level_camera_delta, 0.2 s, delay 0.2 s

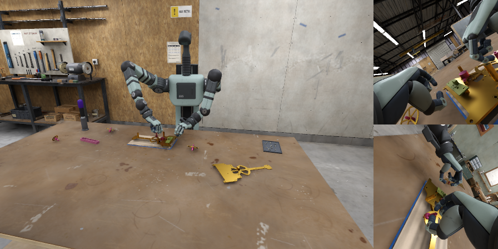R -191 486 1172, 0 100 -5, 88 -2 -48, 6, tips 15 26 91, 15 52 91, 6 37 62, -8 34 55. L -66 475 1107, -51 75 -42, 26 60 76, 8, tips 15 -25 91, 15 -54 92, 5 -36 62, -8 -34 55. Base. Camera 526, 0 34 94, 100 0 0

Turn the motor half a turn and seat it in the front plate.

R500482500500500500499t500500500i500500500m500500500r500500500 L500500500500500500501t500501500i501501500m500500500r500500500 B500500500
